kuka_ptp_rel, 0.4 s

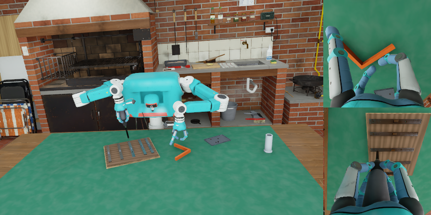R joints 78 51 -52 119 97 -99 107, 376 -141 949, -2 9 -100, 93 -37 -5, 22, tips 0 -17 123, 16 0 123, 0 19 122, -19 0 123. L joints 60 56 -54 115 -102 92 -53, 423 217 828, 2 -6 -100, -50 -87 4, 12, tips 0 13 111, 93 0 111, 0 -13 111, -93 0 112. Torso joints 364. Base. Camera 1813 334 1543, -93 -14 -33, -13 99 -7

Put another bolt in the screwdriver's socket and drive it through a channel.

R: PTP_REL {A1 3.47, A2 -0.69, A3 -6.86, A4 1.96, A5 -0.77, A6 1.40, A7 3.07}
R: GRIP(7.6)
R: SET_index({index_x 1.0, index_y 0.0, index_z 0.1})
L: PTP_REL {A1 -11.24, A2 16.55, A3 5.55, A4 10.48, A5 2.39, A6 -4.72, A7 14.42}
L: SET_index({index_x -1.2, index_y 0.0, index_z 1.1})
L: SET_ring({ring_x -1.1, ring_y 0.0, ring_z -1.3})
SET_torso({t1 3.6})
